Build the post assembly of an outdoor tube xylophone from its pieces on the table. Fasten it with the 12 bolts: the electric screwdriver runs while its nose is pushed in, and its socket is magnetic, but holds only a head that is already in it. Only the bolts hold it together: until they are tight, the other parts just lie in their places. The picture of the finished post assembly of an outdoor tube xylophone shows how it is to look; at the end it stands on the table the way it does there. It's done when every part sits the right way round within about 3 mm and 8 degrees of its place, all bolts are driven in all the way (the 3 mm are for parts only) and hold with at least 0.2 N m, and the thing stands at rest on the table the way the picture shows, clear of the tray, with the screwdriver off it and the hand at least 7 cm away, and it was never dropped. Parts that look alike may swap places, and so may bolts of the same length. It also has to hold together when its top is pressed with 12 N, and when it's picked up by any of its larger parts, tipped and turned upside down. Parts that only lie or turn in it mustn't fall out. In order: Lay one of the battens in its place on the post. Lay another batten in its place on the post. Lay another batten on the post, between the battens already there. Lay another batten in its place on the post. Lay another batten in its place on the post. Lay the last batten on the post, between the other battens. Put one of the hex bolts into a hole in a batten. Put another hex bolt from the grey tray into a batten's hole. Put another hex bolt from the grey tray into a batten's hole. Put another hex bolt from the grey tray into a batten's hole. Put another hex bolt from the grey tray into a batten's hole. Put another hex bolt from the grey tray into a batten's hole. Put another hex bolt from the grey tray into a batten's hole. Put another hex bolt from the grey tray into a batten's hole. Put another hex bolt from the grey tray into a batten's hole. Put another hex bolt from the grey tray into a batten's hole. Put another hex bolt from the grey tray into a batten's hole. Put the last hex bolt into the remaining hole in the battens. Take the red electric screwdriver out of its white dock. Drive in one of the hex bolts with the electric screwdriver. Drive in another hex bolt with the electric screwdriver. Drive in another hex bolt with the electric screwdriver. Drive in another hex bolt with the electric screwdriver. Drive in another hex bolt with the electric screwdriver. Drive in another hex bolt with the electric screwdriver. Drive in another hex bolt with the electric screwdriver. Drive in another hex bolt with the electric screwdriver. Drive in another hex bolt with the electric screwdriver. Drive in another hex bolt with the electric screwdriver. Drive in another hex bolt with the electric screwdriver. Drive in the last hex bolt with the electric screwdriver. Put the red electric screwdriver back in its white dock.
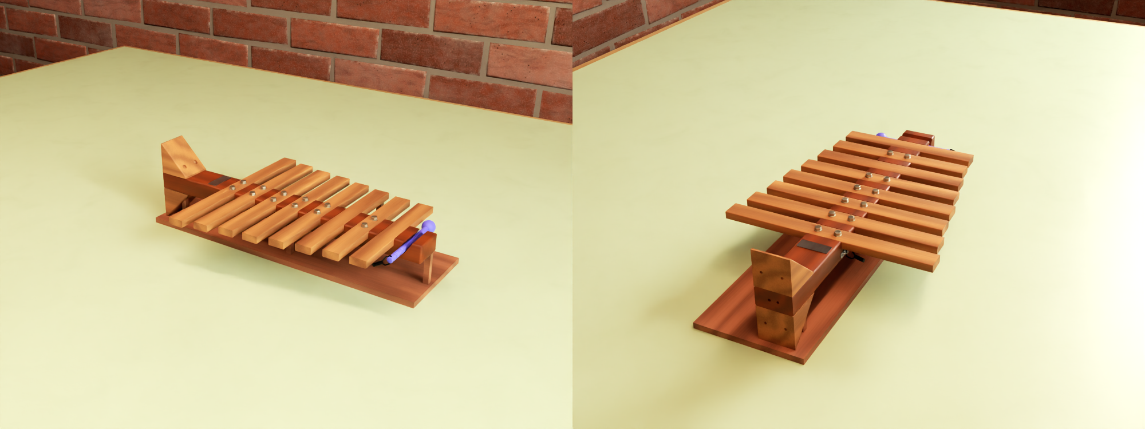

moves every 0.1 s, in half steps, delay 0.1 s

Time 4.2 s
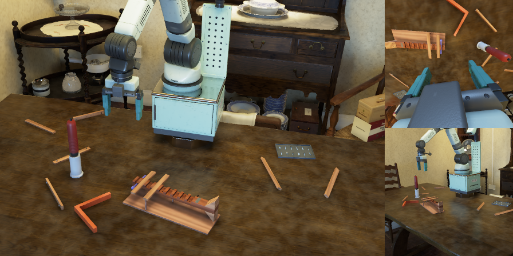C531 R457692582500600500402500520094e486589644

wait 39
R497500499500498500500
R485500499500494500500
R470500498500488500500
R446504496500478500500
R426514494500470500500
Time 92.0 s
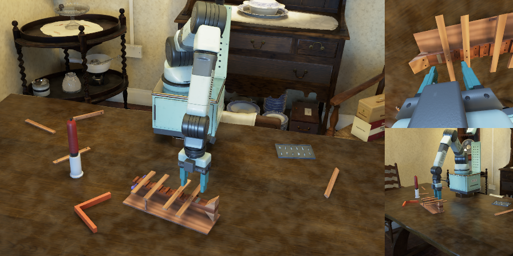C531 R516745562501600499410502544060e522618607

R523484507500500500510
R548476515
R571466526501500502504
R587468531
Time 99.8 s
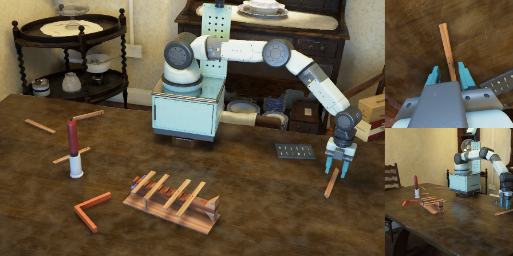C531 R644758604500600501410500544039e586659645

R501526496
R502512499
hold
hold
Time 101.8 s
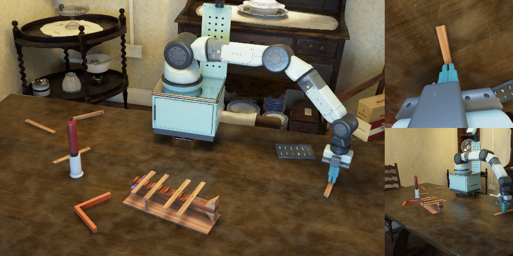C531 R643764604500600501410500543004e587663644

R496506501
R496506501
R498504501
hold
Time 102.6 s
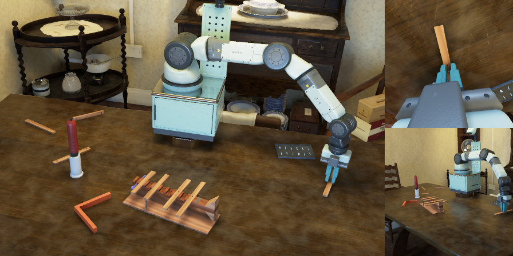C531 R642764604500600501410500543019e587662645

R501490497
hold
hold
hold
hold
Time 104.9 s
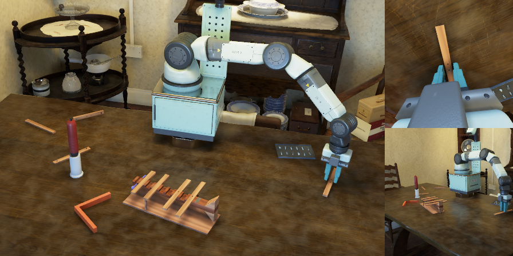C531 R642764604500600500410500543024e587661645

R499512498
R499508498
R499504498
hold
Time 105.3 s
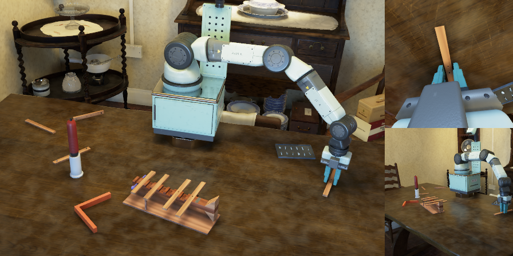C531 R642766604500600501410500543024e587663645

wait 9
R500500500500500500476
hold
hold
hold
hold
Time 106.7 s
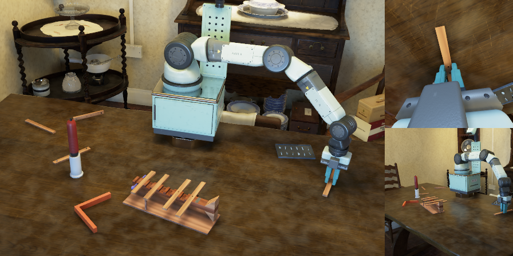C531 R642766604500600500410500543016e587664645

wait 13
R500498500
R500488500
R496476499
R485460494
R466450488
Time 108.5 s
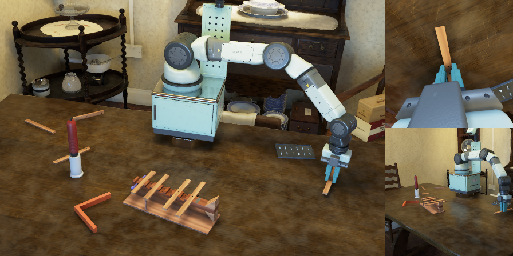C531 R641763604500600500410500543015e587661645

R442442480499500498500
R421442474
R410446472
R404452472500500500500
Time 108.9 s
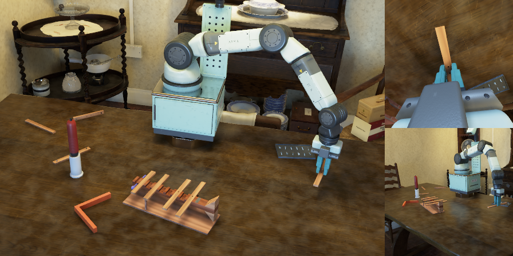C531 R628751599501600500410501543015e583644644

R404462472
R401466471498500501500
R400468467
R402472466499500498500
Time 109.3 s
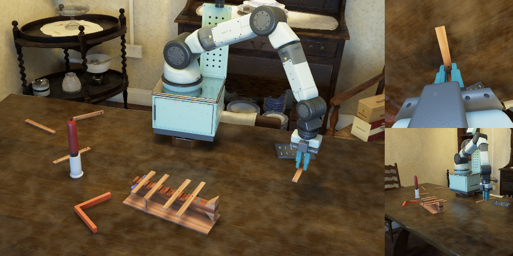C531 R607743593502600499410502543015e573628640

R402478466
R401482465
R399484465
R395486467500500500500
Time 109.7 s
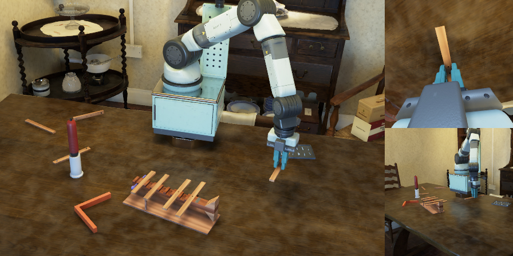C531 R586738585503600499410503543015e562618634

R396490468
R394492469
R398494470499500498500
R398498470
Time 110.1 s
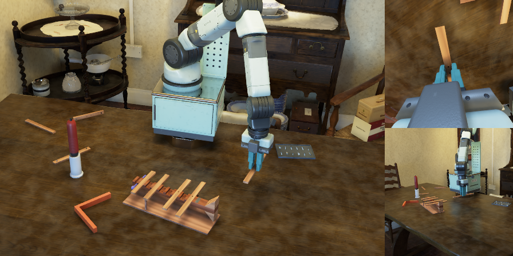C531 R564736579503600499410504543015e549613627

R395502467
R400504469
R398506468497500499500
R398508468e440502468
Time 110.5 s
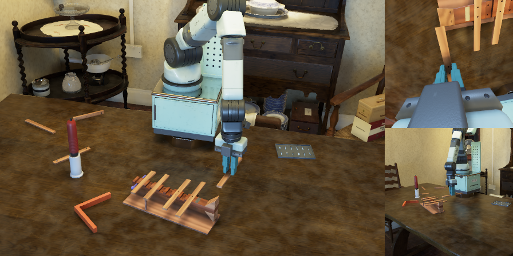C531 R543737572504600498410505543015e536611619

R398512468
R402518468
R405528471499502498500
R415536474
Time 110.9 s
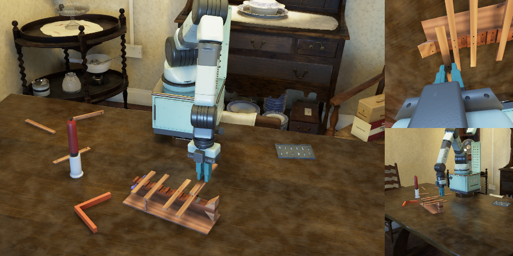C531 R521740565505600497410506543015e522612612

R431538477
R452534485
R474526492
R492518496
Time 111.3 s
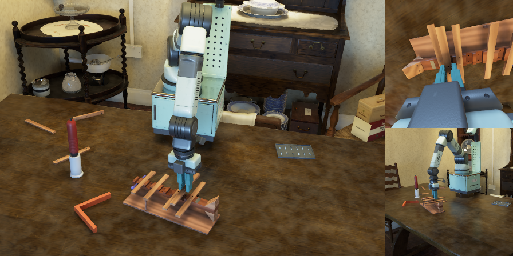C531 R508747561506600497410506544015e511618605

R499508498
hold
hold
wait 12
R500504500
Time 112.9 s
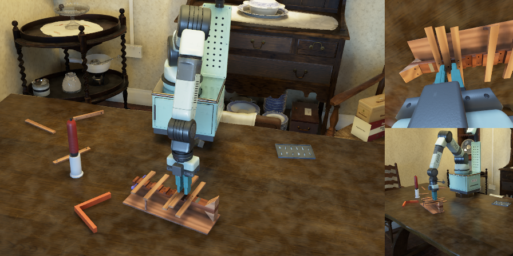C531 R508749561506600497410506544015e511620603

R502510499500498500500
R502516499
R502516499
R502512499
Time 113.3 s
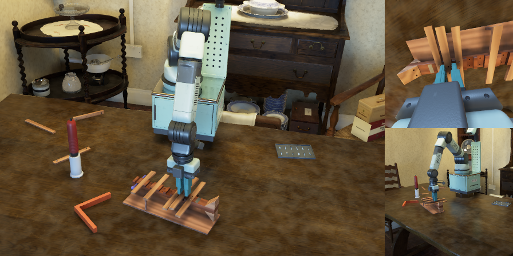C531 R508751561506600497410506543015e511621602

hold
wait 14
R498502501
R497504499
R500506500
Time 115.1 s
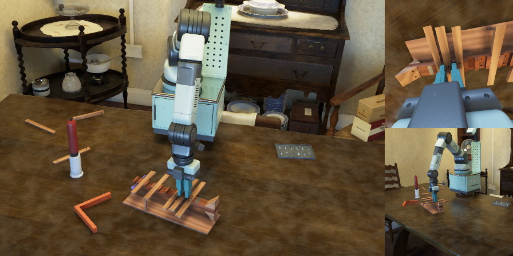C531 R508752561506600497410506543015e510622602

R500506500
hold
hold
hold
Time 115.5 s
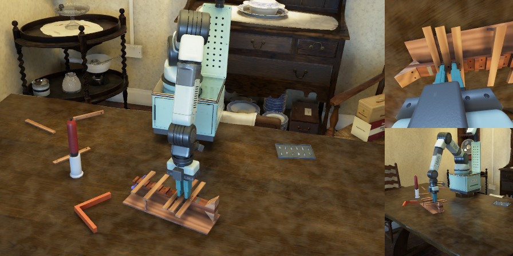C531 R508753560506600497410507543015e510623601

R498502501
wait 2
R498502501
hold
R499502503501500502500
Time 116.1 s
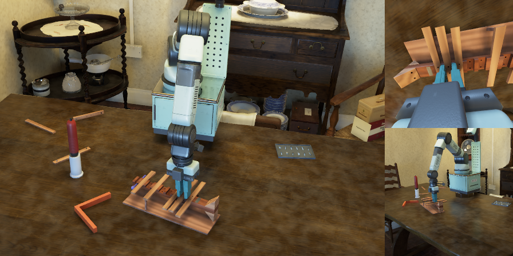C531 R508753561506600497410506543015e510623601

R499504503501500504500
R499504503504500505500
R500506500505500507500
R500504500
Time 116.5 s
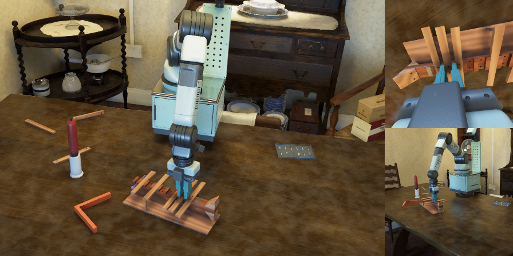C531 R508753561503600498410503543015e512623601

hold
R500502500
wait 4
Re487498498
hold
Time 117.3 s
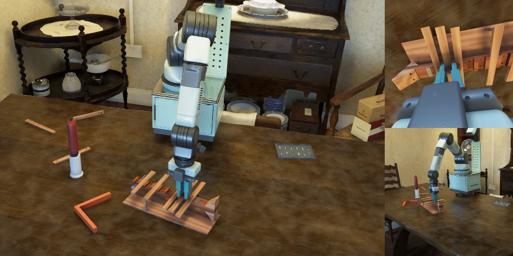C531 R508753561501600499410502543016e515624601

hold
R501500502
hold
hold
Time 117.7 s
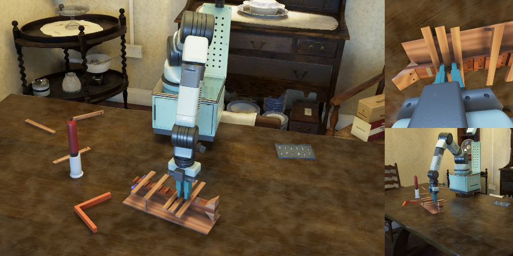C531 R508753561501600499410502543015e513624601

hold
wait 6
R498498501500500500514
R498498501500500500505
hold
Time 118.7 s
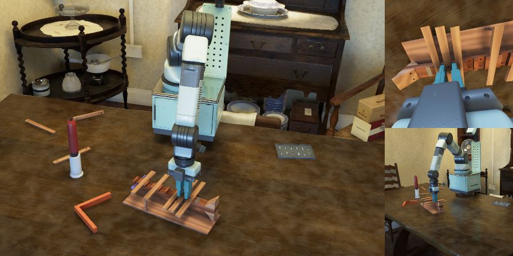C531 R508753561502600499410502543023e513624601

hold
hold
R502498499
R502494499500500500533
R501486502
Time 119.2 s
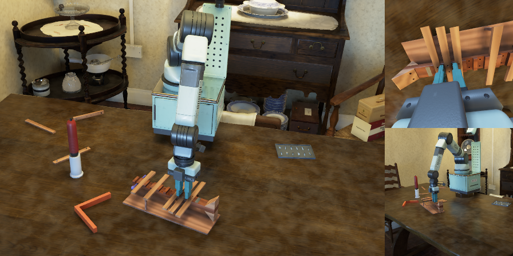C531 R508753561502600499410502543020e513623601

R502478506500500500538
R503474509
R506470513
R506474513
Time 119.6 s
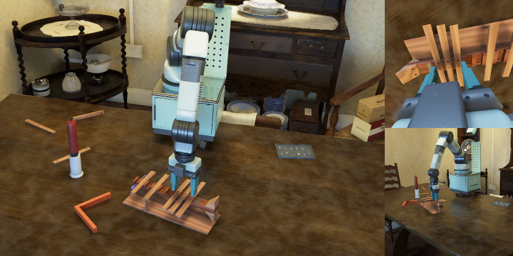C531 R508749562502600499410502543060e513620604

R505480509
R502490506
hold
R501500502
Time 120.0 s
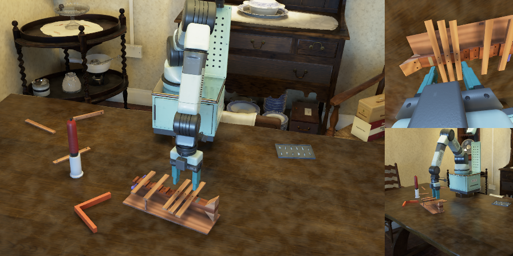C531 R509745564502600499410502543060e514616607

hold
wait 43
R498498505500500500504
R491494518
R478488535500502500510
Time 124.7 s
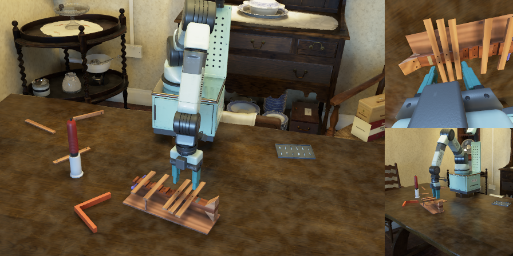C531 R509744565502600499410502543064e514616607

R461484554500506500500
R448480569501508502504
R436482577501510502500
R428484578500510500505
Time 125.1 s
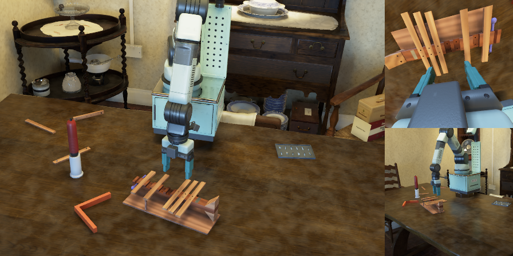C531 R500741577501600499412501547074e509610611

R420488574500510500500
R416490569500508500504
R414492568503508501500
R409494568503508501504
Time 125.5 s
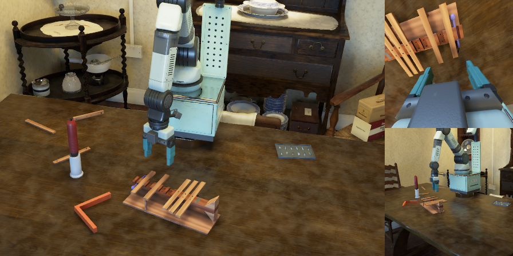C531 R483738593501600498415502553083e495603618

R410498565500508500500
R407500566500508500504
R408500564501508502500
R405498561501508502503
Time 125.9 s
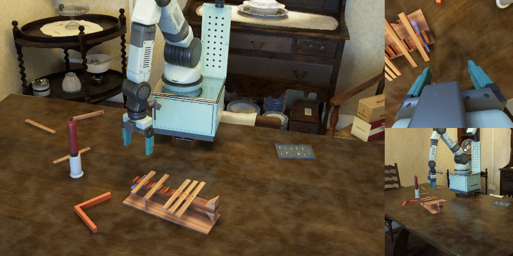C531 R463738606501600499418501558091e479601625

R406500558500508500500
R405502556500508500500
R403504555503508501500
R406506547503508501500
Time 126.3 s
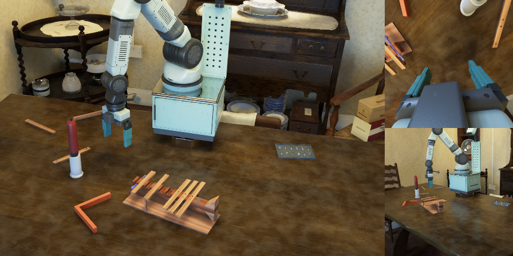C531 R443738619500600499422501562094e464601634

R404508546501508502500
R401510543500510500500
R402514540500510500500
R401518537501510502500
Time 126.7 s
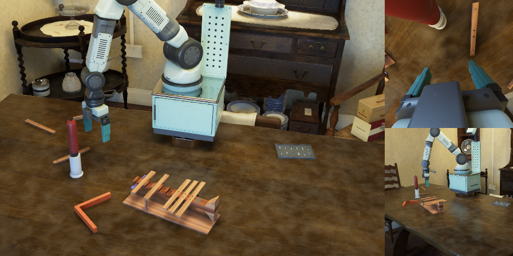C531 R422740628500600499426501567094e452605641

R402522530501508502500
R412522522
R434518512500504500500
R459512504
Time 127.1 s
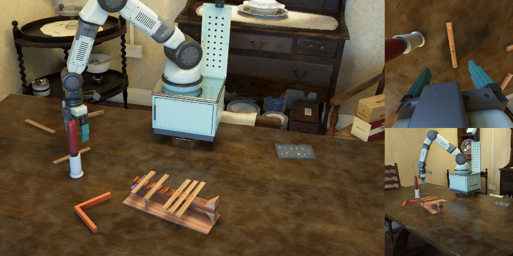C531 R403744634500600500429500571094e441612646

R483506500
hold
hold
hold
hold
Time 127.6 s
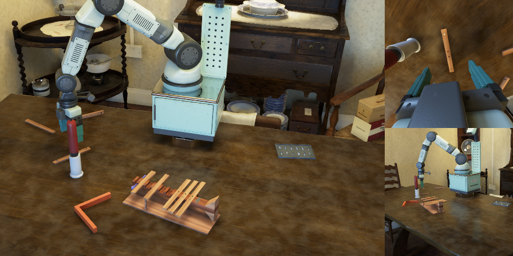C531 R400745634500600500430500571094e438615646

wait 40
R500500500500500500470
R494502496505500496500
R489504491509500490460
R480510479519500481460
R470516468530500471463
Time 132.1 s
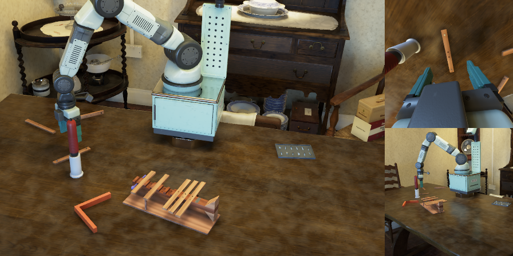C531 R399746633503600503430500571079e437617644

R464530464534500465500
R462542464534500465500
R466550469531500468500
R472554474525500474500
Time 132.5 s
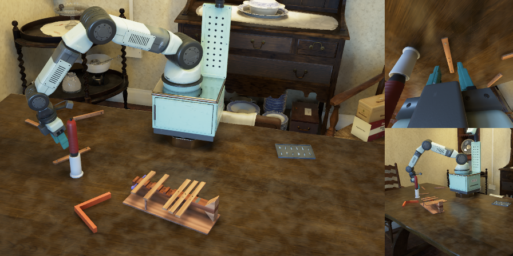C531 R392751626526593525430500571042e431639631

R481552481518500483500
R490540491509500490500
R495524498
R498510501
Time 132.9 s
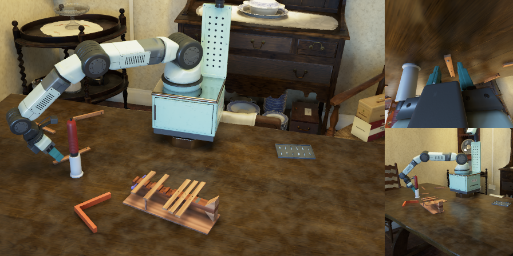C531 R387761622538584537430500571042e426665627

hold
hold
hold
hold
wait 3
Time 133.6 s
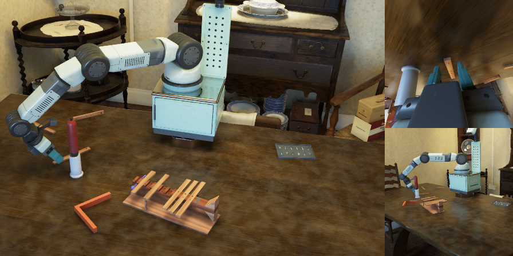C531 R387763622539584537430500571042e425666627

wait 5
R500502500500500500483
R500510500
R501516502
R503514501
hold
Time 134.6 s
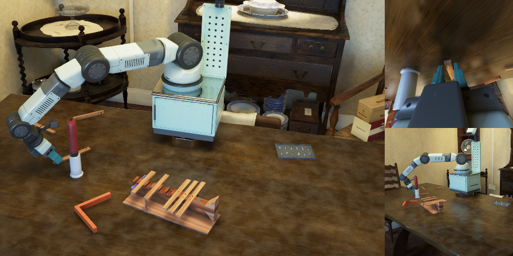C531 R387765622539584537430500571025e425668628

hold
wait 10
R500502500
R500504500
R500506500
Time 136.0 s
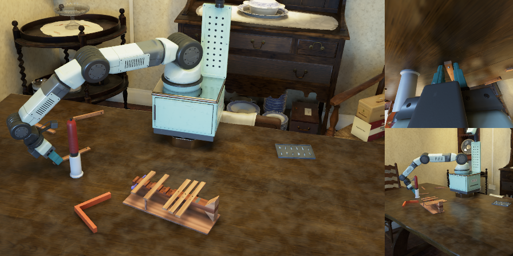C531 R387765622539584537430500571025e425668627

R500506500
R500506500
R500500500
hold
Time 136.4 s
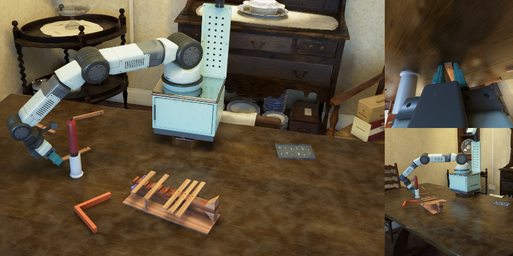C531 R387766622539584537430500572025e425669628

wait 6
R500500500500500500497
hold
hold
R500500500500500500497
hold
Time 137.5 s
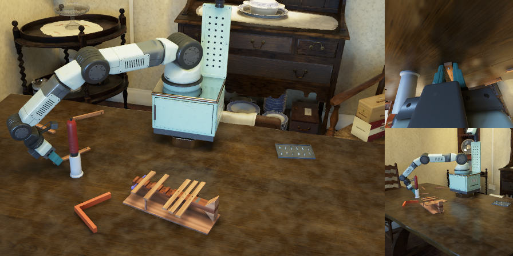C531 R387766622539584537430500571022e425669628

R500500500500500500497
hold
R500500500500500500497
hold
R500500500500500500497
hold
R500500500500500500497
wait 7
R501492502497498503500
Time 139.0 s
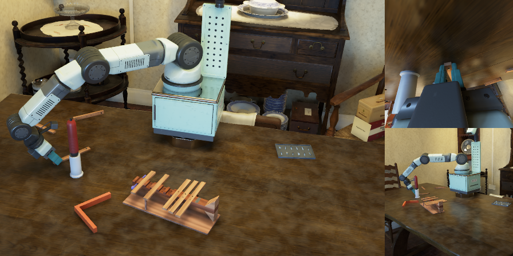C531 R387766622538584537430500571016e425669628

R501478502493498509500
R499458503482494517500
R501438504471492527500
R504420505461488535500
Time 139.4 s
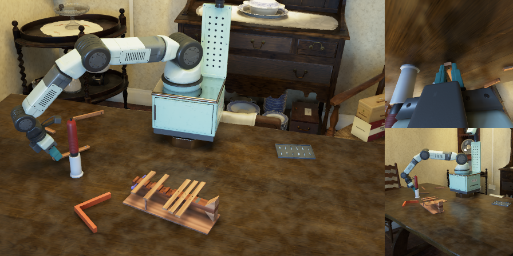C531 R387760623530590531428500569016e426658628

R508414506458488538500
R511420507457488536500
R511424509456488537500
R512436511455488535500
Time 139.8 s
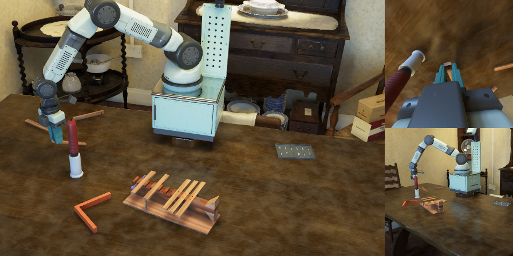C531 R389743624502600502422500563016e435624639

R511444509454488533500
R511454507455488530500
R511466507460490526500
R511472507464490523500
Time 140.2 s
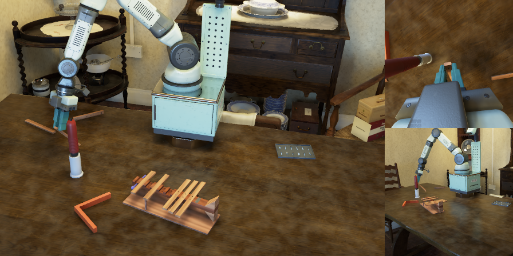C531 R391732626480593470417500555016e438608666

R510480503462490524500
R508486504458488525500
R509490501453488525500
R508498499451488523500
